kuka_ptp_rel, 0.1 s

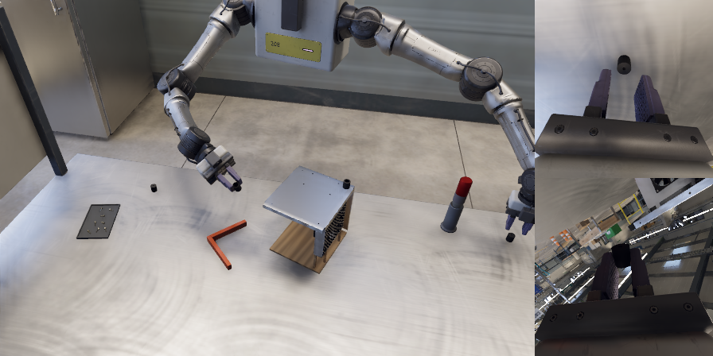R joints 57 16 -67 72 107 -30 -31, 635 75 206, 28 91 -31, -84 39 38, 19. L joints 39 80 -76 44 114 -59 -44, 294 817 64, 1 -1 -100, 0 100 -1, 33. Torso joints 366. Base. Camera 1382 562 960, -68 -35 -64, -45 89 -1

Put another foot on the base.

R: PTP_REL {A1 0.18, A2 -2.30, A3 1.32, A4 -2.69, A5 1.84, A6 -2.36, A7 -6.00}
R: GRIP(0.0)
L: PTP_REL {A1 -0.05, A2 0.08, A3 -0.02, A4 0.14, A5 0.03, A6 0.05, A7 0.05}
